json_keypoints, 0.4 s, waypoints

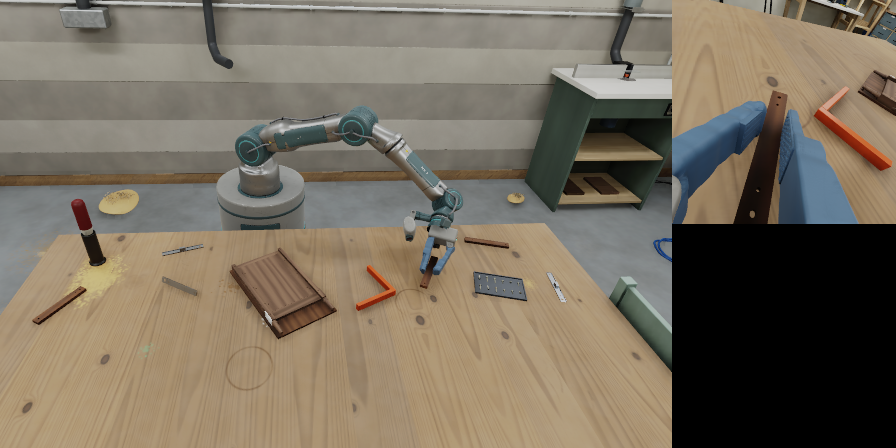R 557 514 818, 79 -43 -43, -47 -88 0, 21. Base. Camera 1526 130 1654, -82 9 -56, 9 100 3
{"arm": {"points": [461.3, 566.0, 869.4, 566.2, 532.3, 817.8, 547.0, 496.6, 817.9]}, "base": [0.0, 0.0, 0.000]}

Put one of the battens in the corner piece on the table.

{"arm": {"points": [489.0, 436.2, 894.7, 583.2, 379.7, 843.1, 560.1, 352.5, 843.0]}}
